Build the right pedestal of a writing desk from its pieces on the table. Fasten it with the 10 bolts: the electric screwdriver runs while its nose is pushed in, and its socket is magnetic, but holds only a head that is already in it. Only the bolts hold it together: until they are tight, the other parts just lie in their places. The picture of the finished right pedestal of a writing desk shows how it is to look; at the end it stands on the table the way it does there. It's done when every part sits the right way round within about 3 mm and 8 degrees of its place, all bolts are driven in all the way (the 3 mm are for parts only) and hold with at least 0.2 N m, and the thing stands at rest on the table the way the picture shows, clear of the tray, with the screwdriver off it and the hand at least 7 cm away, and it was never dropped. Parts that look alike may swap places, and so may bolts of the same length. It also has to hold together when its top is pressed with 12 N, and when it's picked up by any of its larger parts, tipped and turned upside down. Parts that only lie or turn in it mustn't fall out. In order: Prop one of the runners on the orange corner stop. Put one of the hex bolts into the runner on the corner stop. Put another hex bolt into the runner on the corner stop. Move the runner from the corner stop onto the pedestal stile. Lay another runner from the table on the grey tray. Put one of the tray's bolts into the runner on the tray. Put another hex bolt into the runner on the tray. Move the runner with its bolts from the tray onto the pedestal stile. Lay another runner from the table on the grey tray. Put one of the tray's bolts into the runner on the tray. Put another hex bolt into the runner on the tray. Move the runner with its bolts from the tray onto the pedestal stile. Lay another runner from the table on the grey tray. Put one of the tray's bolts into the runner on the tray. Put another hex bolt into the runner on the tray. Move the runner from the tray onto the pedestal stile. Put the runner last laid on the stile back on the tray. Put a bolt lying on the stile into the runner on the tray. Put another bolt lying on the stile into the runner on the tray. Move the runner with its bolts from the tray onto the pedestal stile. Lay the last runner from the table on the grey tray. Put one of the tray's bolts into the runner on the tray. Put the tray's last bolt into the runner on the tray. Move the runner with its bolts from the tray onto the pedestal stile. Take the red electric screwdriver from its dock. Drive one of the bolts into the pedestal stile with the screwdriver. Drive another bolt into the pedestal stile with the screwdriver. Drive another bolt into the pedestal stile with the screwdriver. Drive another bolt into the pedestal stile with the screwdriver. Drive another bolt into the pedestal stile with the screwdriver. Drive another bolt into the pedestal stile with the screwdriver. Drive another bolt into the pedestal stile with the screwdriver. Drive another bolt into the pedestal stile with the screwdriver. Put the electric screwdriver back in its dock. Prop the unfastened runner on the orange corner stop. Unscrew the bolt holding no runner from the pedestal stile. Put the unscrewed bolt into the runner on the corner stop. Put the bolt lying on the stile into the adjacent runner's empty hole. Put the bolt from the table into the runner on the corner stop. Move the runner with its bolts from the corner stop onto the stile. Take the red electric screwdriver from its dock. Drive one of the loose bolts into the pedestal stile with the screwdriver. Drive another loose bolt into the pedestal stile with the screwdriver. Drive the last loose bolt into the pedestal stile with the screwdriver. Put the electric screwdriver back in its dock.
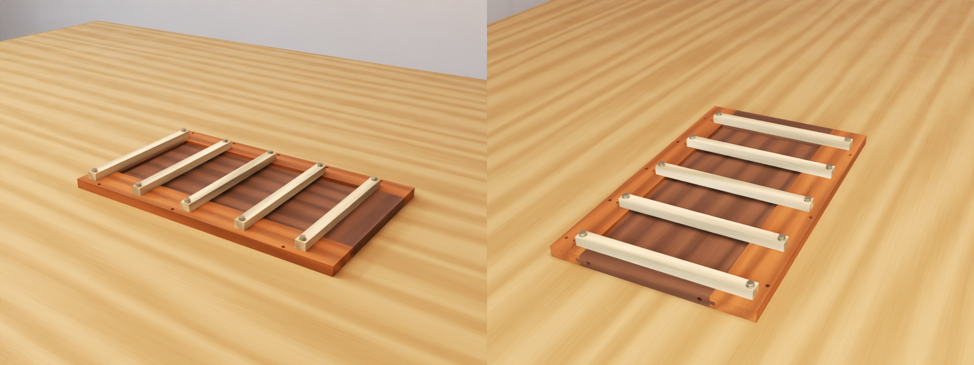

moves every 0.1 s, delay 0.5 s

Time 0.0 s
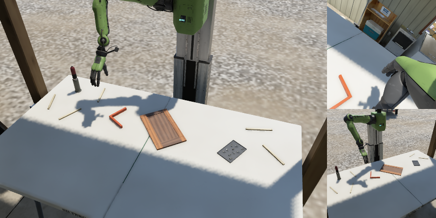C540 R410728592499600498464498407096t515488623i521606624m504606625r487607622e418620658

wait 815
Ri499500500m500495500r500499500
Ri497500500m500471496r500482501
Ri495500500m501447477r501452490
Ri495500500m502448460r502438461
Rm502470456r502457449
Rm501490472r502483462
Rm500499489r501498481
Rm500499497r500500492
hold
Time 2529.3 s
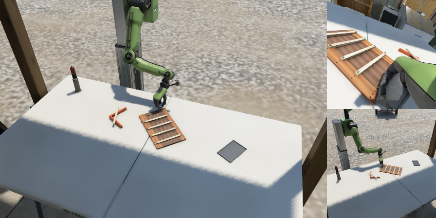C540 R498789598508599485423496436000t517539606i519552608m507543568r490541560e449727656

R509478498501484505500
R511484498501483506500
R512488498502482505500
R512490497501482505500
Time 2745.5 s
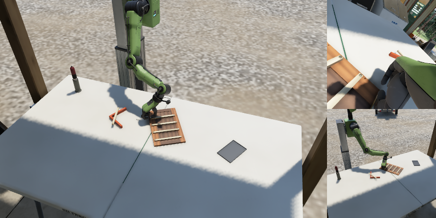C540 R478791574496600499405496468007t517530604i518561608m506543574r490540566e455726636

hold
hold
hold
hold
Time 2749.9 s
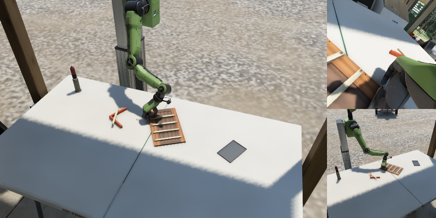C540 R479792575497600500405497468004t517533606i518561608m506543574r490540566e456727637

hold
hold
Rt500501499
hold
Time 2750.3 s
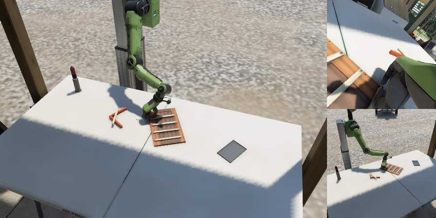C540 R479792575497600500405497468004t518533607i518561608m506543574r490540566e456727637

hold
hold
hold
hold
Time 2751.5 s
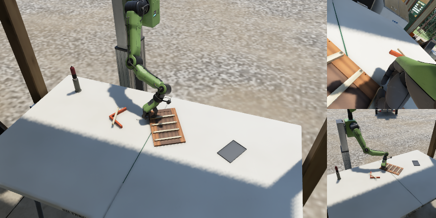C540 R479793575497600500405497468004t518533606i518561608m506543574r490540566e456727637

Rt500500501
hold
hold
Rt500499500
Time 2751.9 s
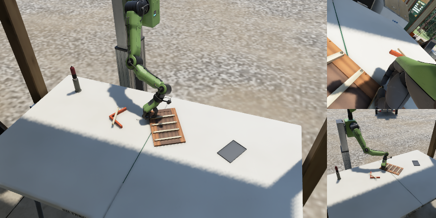C540 R480792575498600500405498468003t518534606i518561608m506543574r490540566e456727637

hold
hold
hold
hold
hold
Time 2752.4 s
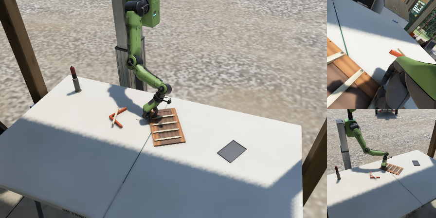C540 R480792575498600500405498468003t518534607i518561608m506543574r490540566e456727637

hold
hold
hold
hold
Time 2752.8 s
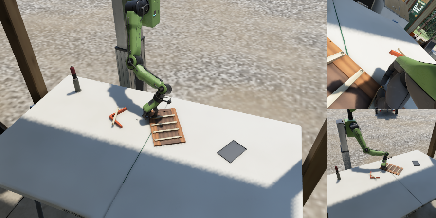C540 R480792575498600500405498468004t518533607i518561608m506543574r490540566e456727637

hold
hold
hold
hold
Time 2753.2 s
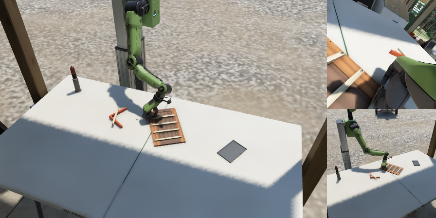C540 R480792575498600500405498468004t518533607i518561608m506543574r490540566e456727637

hold
hold
hold
hold
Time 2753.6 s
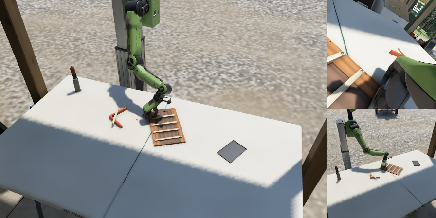C540 R480792575498600500405498468004t518533607i518561608m506543574r490540566e456727637

hold
hold
hold
hold
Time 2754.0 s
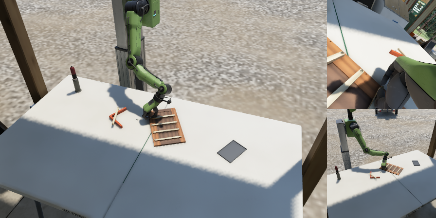C540 R480792575498600500405498468004t518533607i518561608m506543574r490540566e456727637

hold
hold
hold
hold
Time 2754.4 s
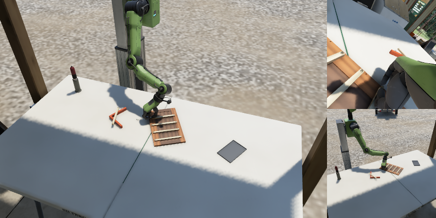C540 R480792575498600500405498468004t518533607i518561608m506543574r490540566e456727637

hold
hold
Rt500503500i500497500
Rt500505500i501495500
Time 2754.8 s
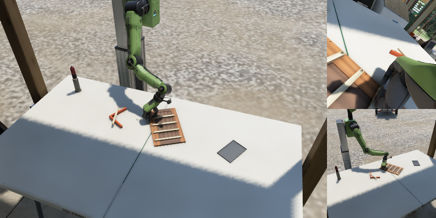C540 R480792575498600500405498468004t518533607i518561608m506543574r490540566e456727637

Ri501495500
Ri501495500
Ri500495500
Rt500501500
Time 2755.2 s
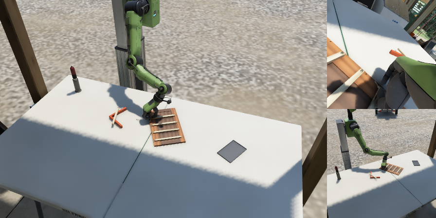C540 R480792575498600500405498468004t518533607i518560608m506543574r490540566e456727637

Rt500503500
Rt500504500
Rt500502499
Rt500502498i501496498m500500499r500500499
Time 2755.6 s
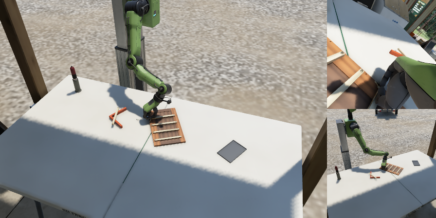C540 R480792575498600500405498468000t518538607i519553608m506543574r490540566e456727637

Rm500500497r500500497
Rm500500497
Rm500500497r500500497
Rm500500497r500500497
Rr500501498
hold
Rm500501499
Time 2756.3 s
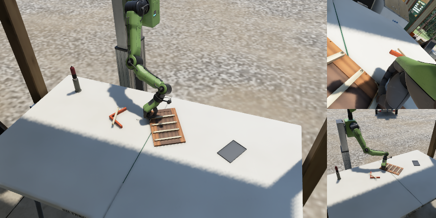C540 R480792575498600500405498468000t517540606i519551608m507543572r490540564e456727637

Rr500500499
hold
R500499500
hold
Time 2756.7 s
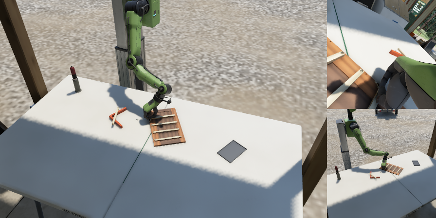C540 R480792575498600500405498468000t517539606i520551608m507544568r490541560e456727637

R500499500
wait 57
R500496500t500502499i500499499r500500501
R500489500499500501500t500499499i499503499m500499503r500499503
R500484500499500502500t500496500i499507500m500499505r500499505
R500484501t500495500i499507500m500500502r500499505
R501488501500500501500m500500502r500500503
R501494500m500500502
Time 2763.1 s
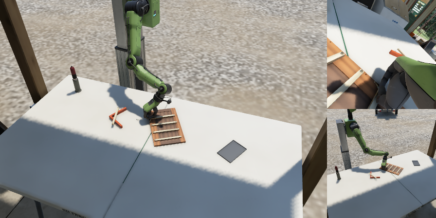C540 R480792575497600500405498468000t517539606i520551608m507544568r490541560e456727637

Ri500501500
hold
hold
hold
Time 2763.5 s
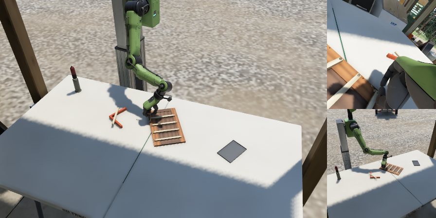C540 R480786575495600499405495468000t517536606i518558608m507544572r490540566e454726636

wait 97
R499499499499502500500
R497498498497505500500
R496496497495508499500
R495495497493510499500
R495494496492512499500
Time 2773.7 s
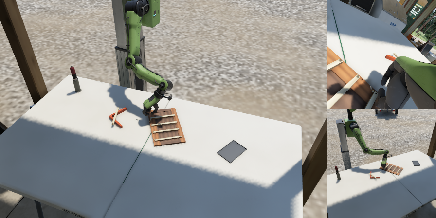C540 R480785575495600499405495468002t517535606i518559608m507543574r490540566e454726636

R494493496491513499500
R494493496491512499500
R495495496493510499500
R496496497495507499500
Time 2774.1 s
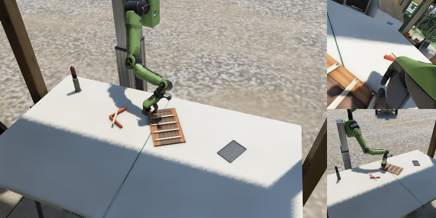C540 R479784574495600494403494477002t517535606i518559608m507543574r490540566e454725636

R497497498496505500500
hold
hold
R500500500500500500500
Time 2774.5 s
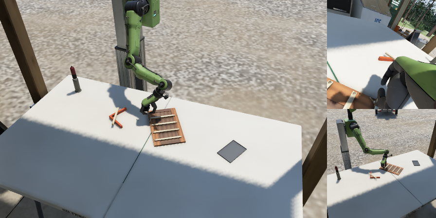C540 R476781572495598482400494495002t517535606i518559608m507543574r490540566e454724635

hold
hold
B502500501
R502499501 B510500506
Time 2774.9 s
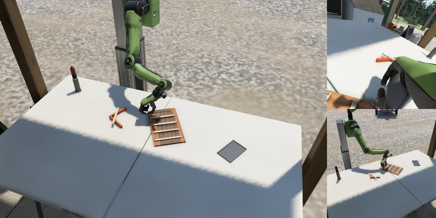C540 R475780571494597477400494502002t517535606i518559608m507543574r490540566e453724634

R507499501501499499500 B520500513
R512499501501498499500 B522500515
B514500510
R498500501
R489499501499501500500
R489499499499502501500
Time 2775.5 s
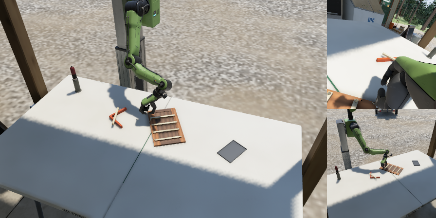C540 R479780570495597477400495501002t517535606i518559608m507543574r490540566e459724632

R496501498
hold
hold
hold
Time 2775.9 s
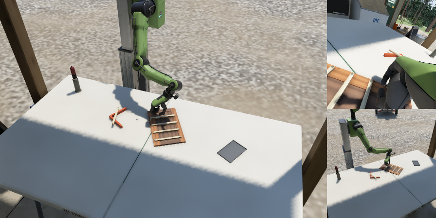C540 R490780568496597478400495497002t517534606i518559608m507543574r490540566e464724631

hold
hold
hold
hold
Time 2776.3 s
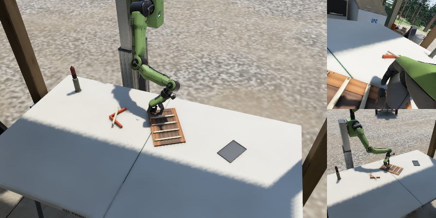C540 R488780567495597477400494498002t517534606i518559608m507543574r490540566e464724630

R498502503500502501500
R494505507501504502500
R491510512502507503500
R487515515502510504500
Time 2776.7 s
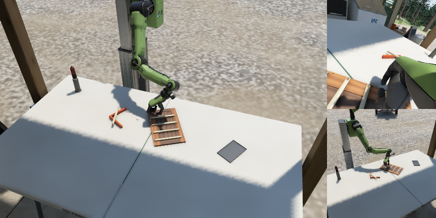C540 R488780568495597477400494498002t517534606i518559608m507543574r490540566e464724630

R487515515502510505500
R489511513502508504500
R494506509501505503500
R497503504
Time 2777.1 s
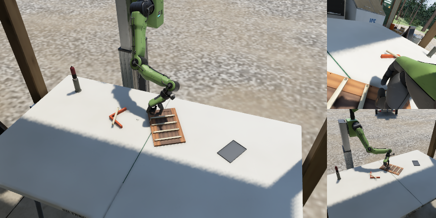C540 R486781570492597479400492503002t517534606i518559608m507543574r490540566e464725631

hold
hold
hold
hold
